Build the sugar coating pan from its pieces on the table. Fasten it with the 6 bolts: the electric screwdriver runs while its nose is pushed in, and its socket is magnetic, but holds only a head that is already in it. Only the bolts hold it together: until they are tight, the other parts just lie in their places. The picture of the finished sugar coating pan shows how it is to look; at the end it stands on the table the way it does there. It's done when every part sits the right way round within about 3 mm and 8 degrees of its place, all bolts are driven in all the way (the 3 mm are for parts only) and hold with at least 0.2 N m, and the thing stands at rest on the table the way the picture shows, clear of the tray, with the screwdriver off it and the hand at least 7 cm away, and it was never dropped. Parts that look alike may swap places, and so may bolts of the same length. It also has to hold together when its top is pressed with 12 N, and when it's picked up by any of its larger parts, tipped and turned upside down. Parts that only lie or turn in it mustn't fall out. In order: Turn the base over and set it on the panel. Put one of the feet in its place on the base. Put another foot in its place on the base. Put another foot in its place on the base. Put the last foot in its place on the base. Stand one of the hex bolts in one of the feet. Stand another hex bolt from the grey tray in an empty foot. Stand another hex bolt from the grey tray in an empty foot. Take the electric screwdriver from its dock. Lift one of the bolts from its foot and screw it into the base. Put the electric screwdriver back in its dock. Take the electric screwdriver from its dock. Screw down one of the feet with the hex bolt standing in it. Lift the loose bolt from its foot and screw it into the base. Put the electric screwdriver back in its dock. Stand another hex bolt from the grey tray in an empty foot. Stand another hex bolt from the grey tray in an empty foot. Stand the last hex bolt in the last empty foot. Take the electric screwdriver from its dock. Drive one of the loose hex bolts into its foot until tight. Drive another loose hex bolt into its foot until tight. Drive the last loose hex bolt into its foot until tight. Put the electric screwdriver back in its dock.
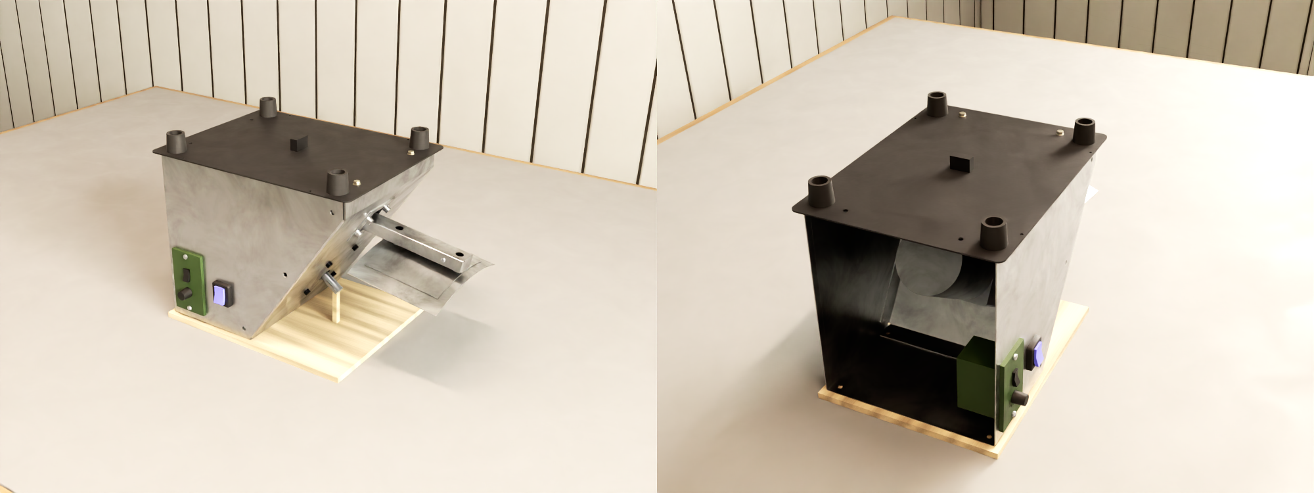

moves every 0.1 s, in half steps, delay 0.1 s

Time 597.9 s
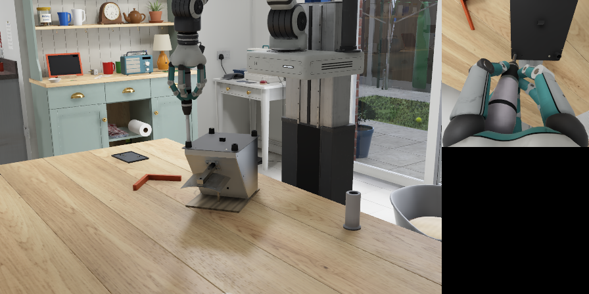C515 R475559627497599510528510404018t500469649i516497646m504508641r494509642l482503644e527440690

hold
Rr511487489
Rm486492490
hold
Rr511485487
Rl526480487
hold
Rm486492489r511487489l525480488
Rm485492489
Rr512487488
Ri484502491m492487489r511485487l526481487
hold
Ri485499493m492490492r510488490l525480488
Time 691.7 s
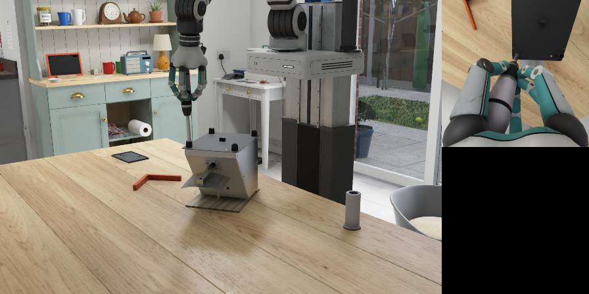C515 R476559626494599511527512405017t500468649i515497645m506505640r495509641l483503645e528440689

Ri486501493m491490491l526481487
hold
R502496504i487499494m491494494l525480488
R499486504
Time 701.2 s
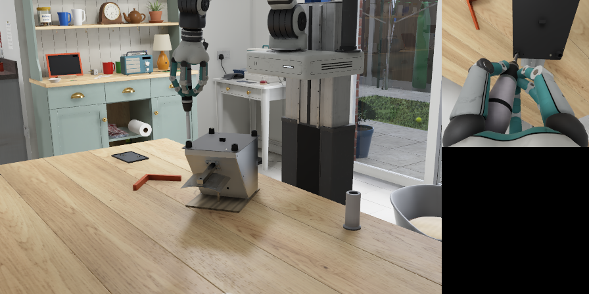C515 R476555626491599511527513405017t500468649i515497646m506505640r495509641l483503645e530438691

R491498484
R491498484i487499493m491494494l525480488
R494498491
R498496496
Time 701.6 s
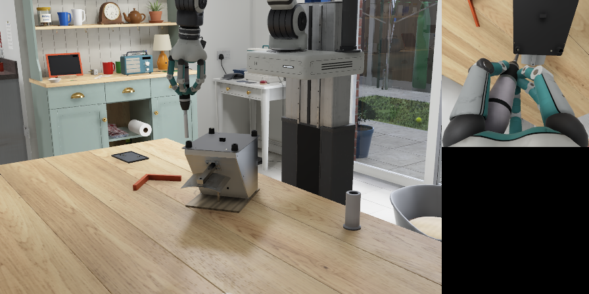C515 R475555622492599511527513405017t500468649i515497645m506505640r495509641l483503645e528440689

R500494500i486500492m491490491l526481487
hold
Ri487499494m491494494l525480488
Ri488499494
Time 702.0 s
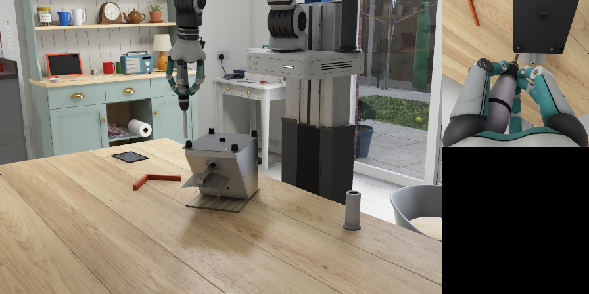C515 R474555621492599511527513405017t500468649i515497645m506505640r495509641l483503645e528440688

hold
Rm490494493
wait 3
Rm489494493
Ri488498494
Ri486501492m491490491l526481487
hold
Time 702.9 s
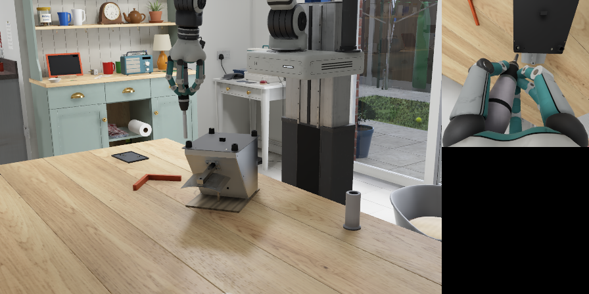C515 R474555621492599511527513405017t500468649i515497646m505505640r495509641l483503645e528440688

Ri487499494m491494494l525480488
Ri488499494
Rm491494493
Rm490494493
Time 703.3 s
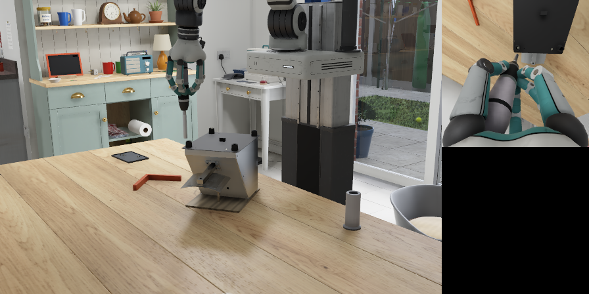C515 R474555621492599511527513405017t500468649i515497646m506505640r495509641l483503645e528440688

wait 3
Rm489494493
Ri488498494
Ri486500492m491490491l526481487
hold
Ri487499494m491494494l525480488
Ri488499494
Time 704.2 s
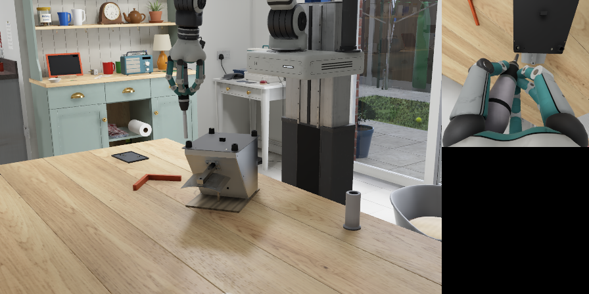C515 R474555621492599511527513405017t500468649i515497645m505505640r495509641l483503645e528440688

hold
Rm490494493
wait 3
Rm489494493
Ri488498494
Ri486501492m491490491l526481487
hold
Ri487499493m491494493l525480487
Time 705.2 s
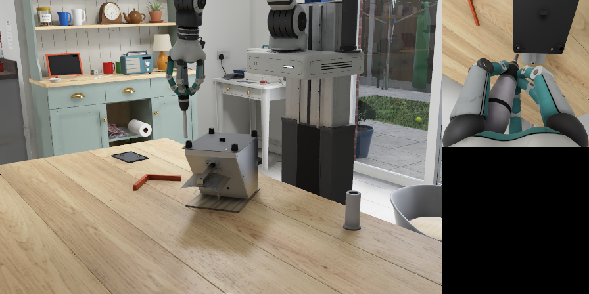C515 R474555621492599511527513405017t500468649i515497645m505505640r495509641l483503645e528440688

Ri488499494l525480488
hold
Rm490494493
Ri487500493m491490491l526481487
hold
R496496502501500498500i488499494m491494494l525480488
R484498499502498489500
R475500498504498481500
R475500498503498478500m490494493
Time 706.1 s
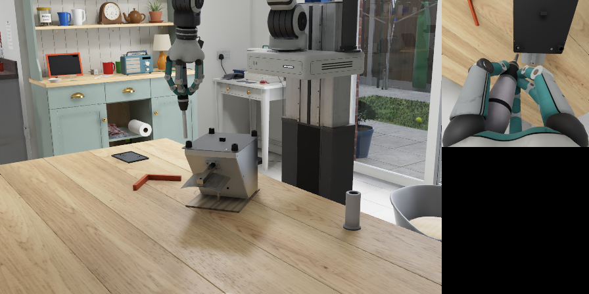C515 R473555621495599512528513405017t500468649i515497645m506505640r495509641l483503645e526442687

R481498499502500482500i486501493m491490491l526481487
R490498500501500491500
R493498503i488499494m491494494l525480488
hold
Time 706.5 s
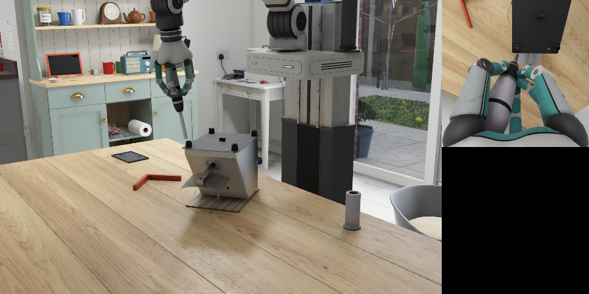C515 R469555620507599514530511405017t500468649i515497646m506505640r495509641l483503645e520447684

R498496503
R499496502i486501492m491490491l526481487
hold
Ri487499493m491494493l525480488
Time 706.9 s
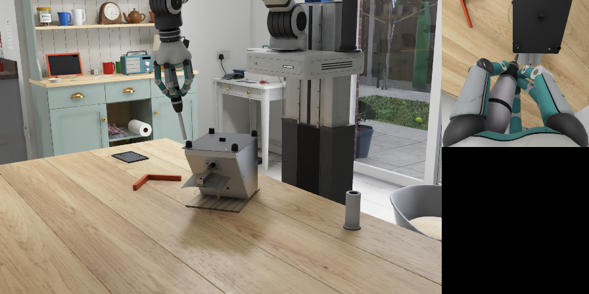C515 R468556620507599514530511405017t500468649i515497646m506505640r495509641l483503645e520448684

Ri488499494
hold
Ri487500493m491490491l526481487
hold
Ri488499494m491494494l525480488
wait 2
Ri487500493m491490491l526481487
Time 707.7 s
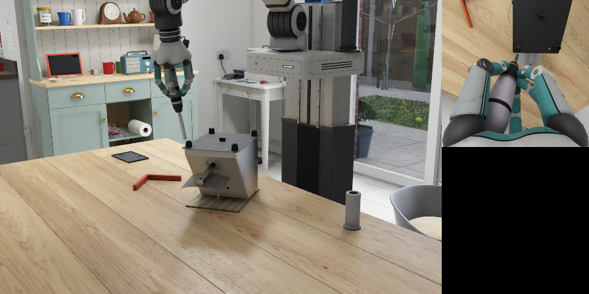C515 R468556620507599514530511405017t500468649i515497645m506505640r495509641l483503645e520448684

hold
Ri488499494m491494494l525480488
hold
Rm491494493
Ri487501493m491490491l526481487
hold
Ri488499494m491494494l525480488
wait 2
Ri487500493m491490491l526481487
hold
Ri488499493m491494493l525480487
Rl525480488
Ri488499494
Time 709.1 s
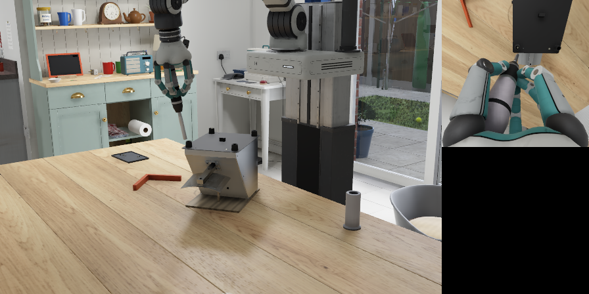C515 R468556620507599514530511405017t500468649i515497645m505505640r495509641l483503645e520448684

hold
Ri487501493m491490491l526481487
hold
Ri488499494m491494494l525480488
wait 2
Rm490494493
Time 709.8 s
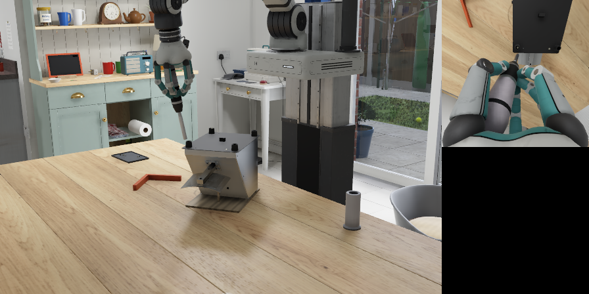C515 R468556620507599514530511405017t500468649i515497645m506505640r495509641l483503645e520448684

hold
hold
Ri486501493m491490491l526481487
hold
Ri488499494m491494494l525480488
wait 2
R501496506m490494493
R506498516
R511500530i486501493m491490491l526481487
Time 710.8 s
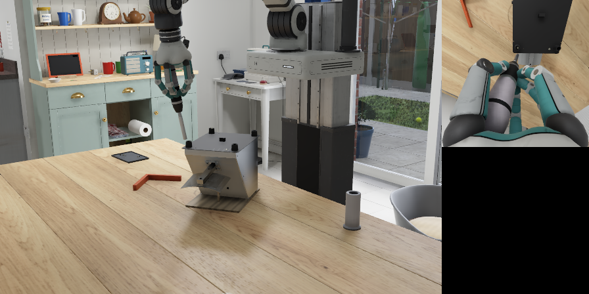C515 R468556620507599514530511405017t500468649i515497645m506505640r495509641l483503645e520448684

R511504530
R509506523i488499494m491494494l525480488
hold
R501498506
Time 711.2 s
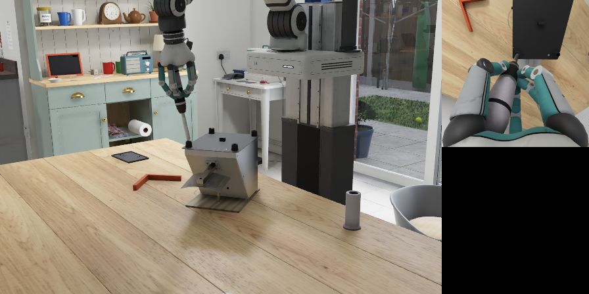C515 R470557625507599514530511405017t500468649i515497646m506505640r495509641l483503645e521445687

Rm490494493
Ri486501492m491490491l526481487
hold
Ri488499494m491494494l525480488
hold
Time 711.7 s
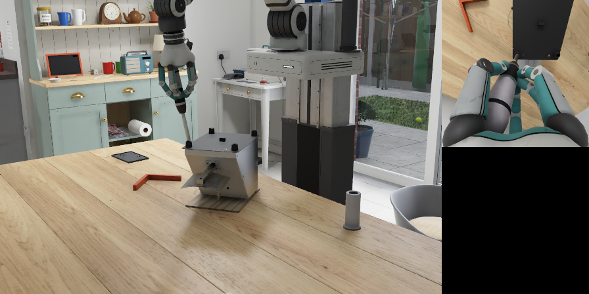C515 R470557625507599514530511405017t500468649i515497645m506505640r495509641l483503645e521445687

hold
Ri487501493m491490491l526481487
R501498503
R501500503i488499494m491494494l525480488
R501502503
Rm490494493
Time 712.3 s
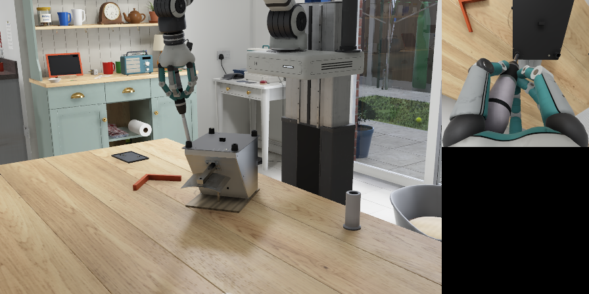C515 R470558625507599514530511405017t500468649i515497645m506505640r495509641l483503645e521445687

R501498503
R501498503i487501493m491490491l526481487
R501500503
Ri488499494m491494494l525480488
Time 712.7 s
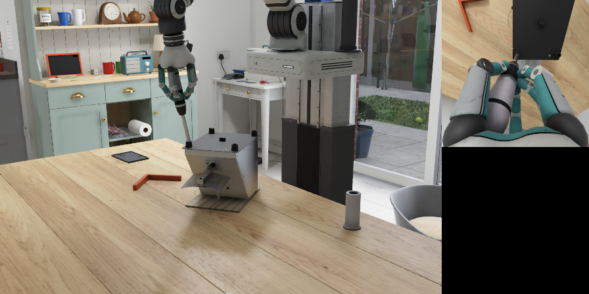C515 R470559625507599514530511405017t500468649i515497645m506505640r495509641l483503645e521445687

hold
R502496504m490494493
hold
Ri487501493m491490491l526481487
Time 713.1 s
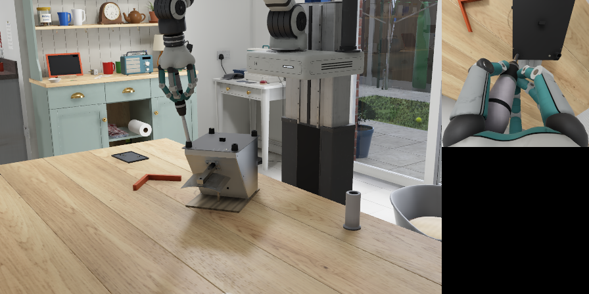C515 R470559625507599514530511405017t500468649i515497645m505505640r495509641l483503645e521445686

hold
Ri488499494m491494494l525480488
hold
Rm490494493
